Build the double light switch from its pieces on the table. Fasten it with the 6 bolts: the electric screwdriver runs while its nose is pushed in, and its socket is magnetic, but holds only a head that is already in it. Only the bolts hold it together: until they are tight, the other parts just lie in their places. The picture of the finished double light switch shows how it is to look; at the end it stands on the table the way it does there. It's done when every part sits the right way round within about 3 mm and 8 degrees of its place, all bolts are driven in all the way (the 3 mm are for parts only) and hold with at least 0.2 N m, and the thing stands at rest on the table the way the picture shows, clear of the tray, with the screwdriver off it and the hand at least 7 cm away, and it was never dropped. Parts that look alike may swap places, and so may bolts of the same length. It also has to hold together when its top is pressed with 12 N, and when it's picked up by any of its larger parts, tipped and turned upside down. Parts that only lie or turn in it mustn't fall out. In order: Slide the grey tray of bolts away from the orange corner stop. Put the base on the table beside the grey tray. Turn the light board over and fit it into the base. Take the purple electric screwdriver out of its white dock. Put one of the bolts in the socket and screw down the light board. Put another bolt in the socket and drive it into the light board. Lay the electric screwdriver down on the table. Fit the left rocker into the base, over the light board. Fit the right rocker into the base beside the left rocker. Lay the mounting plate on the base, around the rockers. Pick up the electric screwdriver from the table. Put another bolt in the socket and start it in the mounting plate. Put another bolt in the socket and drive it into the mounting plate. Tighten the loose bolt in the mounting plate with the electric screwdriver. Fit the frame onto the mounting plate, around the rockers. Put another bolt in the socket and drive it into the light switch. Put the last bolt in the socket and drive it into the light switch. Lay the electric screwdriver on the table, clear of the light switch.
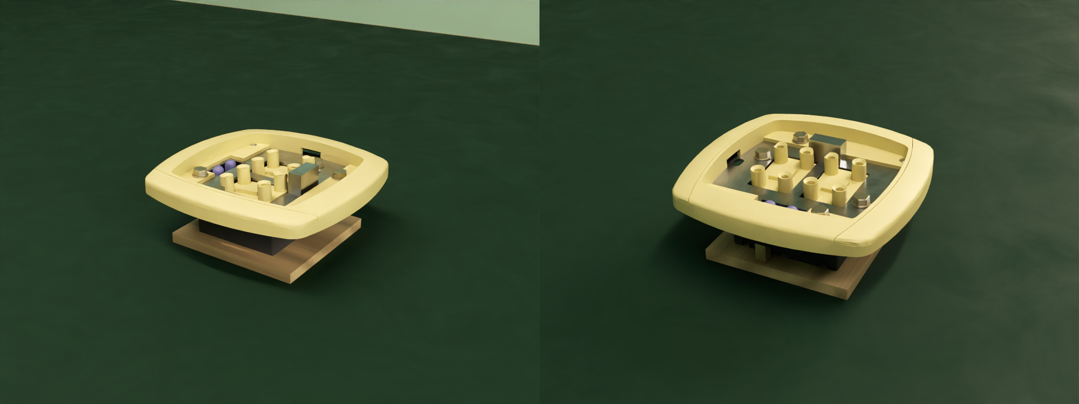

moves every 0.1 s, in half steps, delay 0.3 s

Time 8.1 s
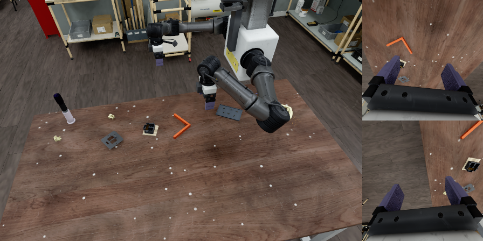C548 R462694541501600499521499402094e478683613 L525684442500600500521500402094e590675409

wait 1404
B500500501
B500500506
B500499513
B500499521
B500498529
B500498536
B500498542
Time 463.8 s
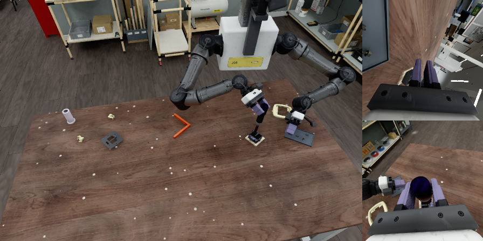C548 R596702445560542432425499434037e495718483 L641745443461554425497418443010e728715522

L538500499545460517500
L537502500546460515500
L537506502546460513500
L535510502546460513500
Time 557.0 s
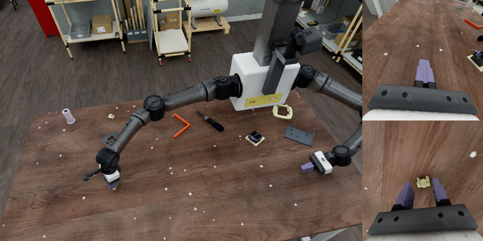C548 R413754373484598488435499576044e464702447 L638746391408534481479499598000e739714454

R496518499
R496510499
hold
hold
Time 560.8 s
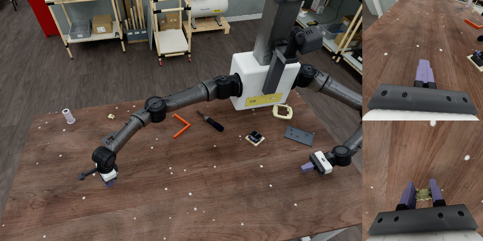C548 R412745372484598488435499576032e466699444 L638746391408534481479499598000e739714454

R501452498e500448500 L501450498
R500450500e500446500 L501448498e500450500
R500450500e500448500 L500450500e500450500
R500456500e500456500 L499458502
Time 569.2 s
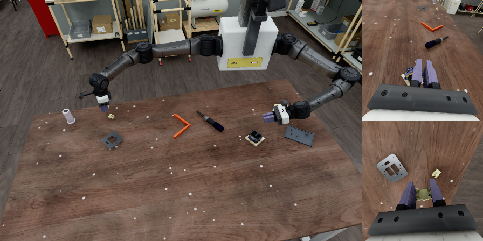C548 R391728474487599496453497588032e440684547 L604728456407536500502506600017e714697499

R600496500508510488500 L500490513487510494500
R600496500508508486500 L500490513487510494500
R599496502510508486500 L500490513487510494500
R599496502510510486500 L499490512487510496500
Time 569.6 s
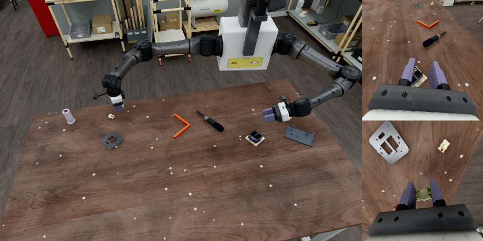C548 R413727475496600503459495591032e440685552 L604725458408540504511516598035e714695499

R600496500510510486500 L499490512485510496500
R602496501510510486500 L500490513485508494500
R601494503508510486500 L501490511485508494500
R602492501508510486500 L501490511485508494500
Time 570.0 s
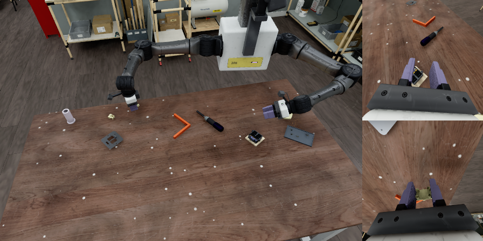C548 R434726475505599510465493594032e439686553 L604723461410544506519525595035e715692499

R601494498510510486500 L500492513485508494500
R601496498510508488500 L500492513485508494500
R600494500508508488500 L501490511485508494500
R600494500508510486500e506488473 L501490511485506494500
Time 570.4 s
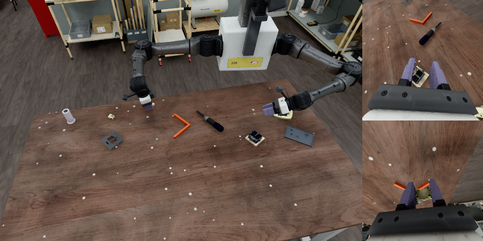C548 R456725475515598516472489595032e440685550 L604721463413549506526535590035e715689499

R600496500510510486500 L499490510485506496500
R601496498510510486500 L499492512485506496500
R600496500508510486500e509490463 L501492511485506494500
R600494500508510486500 L501490511485504494500e503488503
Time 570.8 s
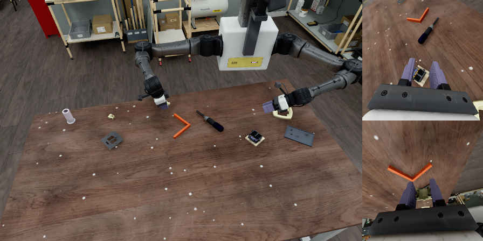C548 R477723476525595521477485596032e441683544 L605719466416553505532544584035e715684499

R600496500510510486500e513488456 L501490511485504496500
R600496500510510488500 L501492511485504496500
R600494500508510488500e518486453 L502488509483504495500
R598496499508510486500 L501492511483504495500
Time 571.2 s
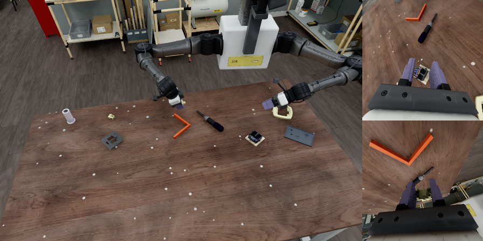C548 R499723476535590525482480596032e443681535 L605718468418557502537551577035e716681500

R598492499510510486500e523490448 L500490513483504495500
R600492500510510488500 L499490510483502493500e500478506
R601490498508510488500e531490444 L499488510485502494500
R601492498508510486500 L502486509485502496500
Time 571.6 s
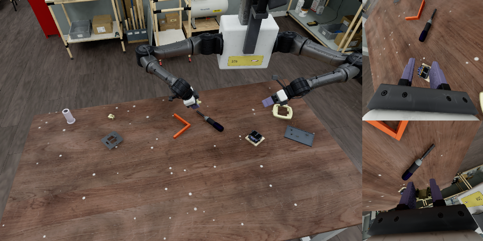C548 R520722476544585528487475596032e447679525 L605715470420560496542560568035e717678501

R601494498508510486500 L502490509482502497500
R602496501510510488500 L501492511482502497500
R602494501510510488500e545492440 L501490511483500495500
R600494500508510486500 L500490508483500495500e501476504
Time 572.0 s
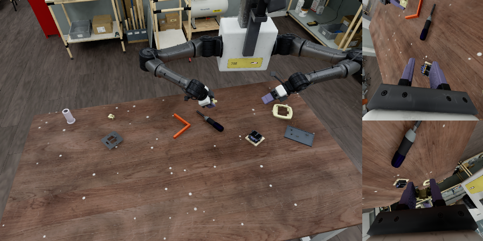C548 R542720476554579530492470595032e454678512 L605713472423562490545566560035e717673502

R598492499508510488500 L500490508482500497500
R599492498508510488500 L499490510482500497500
R601494498508510486500 L501492511485500496500
R594494498508510488500 L501488511484500497500
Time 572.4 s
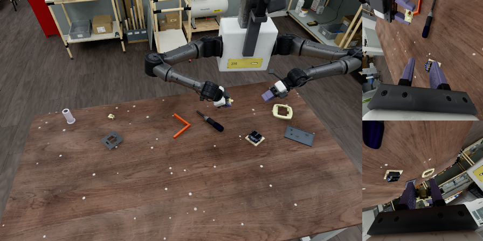C548 R566719476563571531496463593032e465676499 L605710474425563481548573549035e717668503

R584494497507510490500e555502456 L500490508486500498500
R566494496507508492500 L500492506488500499500
R543496496504504493500 L499496504492500498500
R523500498 L499498502
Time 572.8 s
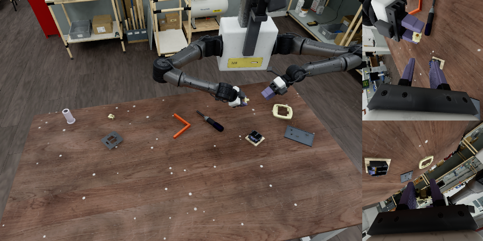C548 R584718476570565531499458591032e477677488 L605708476426562474549577541035e718667504

R509500498501502498500 L499498502
hold
R500500500
hold
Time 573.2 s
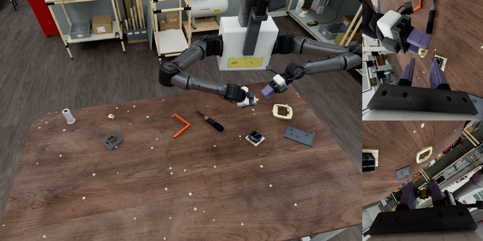C548 R592717476573561530499456590032e481678485 L605707477427561471550578538035e718667504

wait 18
L496502499
L489510495
L479520492
L468528489500498500500e470516466
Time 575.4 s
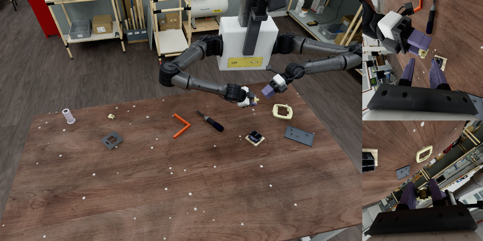C548 R592717476573561530500456590032e481678485 L605708477427562471550578538035e717667504

L462530487
L466526488
L476520491499500502500
L485514496
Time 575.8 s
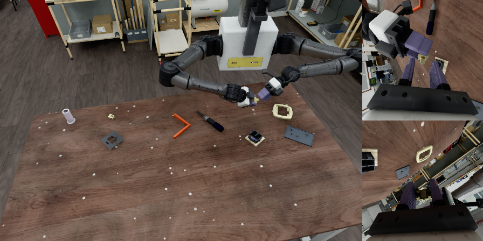C548 R592717476573561530500456590032e481678485 L598714474427562471550578538035e711670497

L492508498
hold
hold
L500498500500500500465
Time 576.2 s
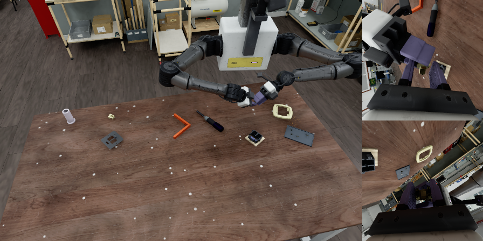C548 R592717476573561530500456590032e481678485 L595716473426561471550578538035e708674493

hold
L500500500
hold
hold
hold
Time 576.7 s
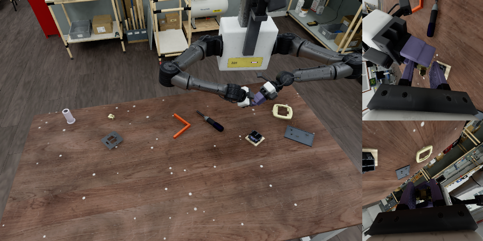C548 R592717476573561530500456590032e481678485 L595716473426561471550578538035e708674493

hold
hold
hold
hold
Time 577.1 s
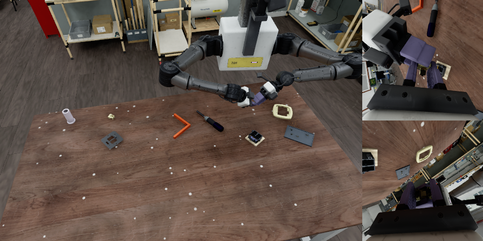C548 R592717476573561530500456590032e481678485 L595716473426561471549578538024e708674493

hold
hold
hold
R500500500500500500514
R500500500500500500509
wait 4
R497496497
R472476488e478486517
R446454478
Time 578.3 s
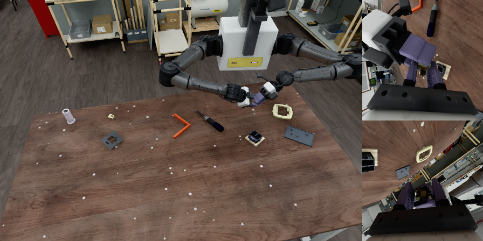C548 R592717476573561530500456590041e481678485 L595716473426561471550578538024e708674493

R453462482
L498500499
hold
hold
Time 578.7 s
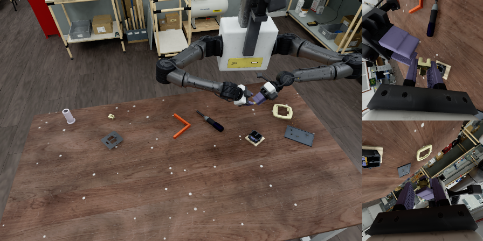C548 R584711473573561530500456590041e475676490 L594716473426561471549578538024e708674494

hold
hold
R498500499
hold
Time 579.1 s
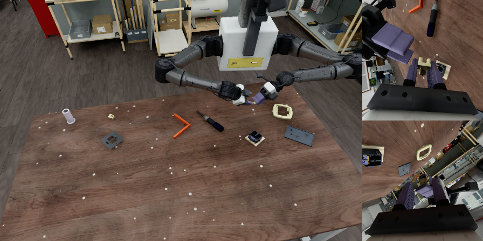C548 R584711473573561530500456590041e475676490 L595716473426561471550578538024e708674494

hold
hold
hold
hold
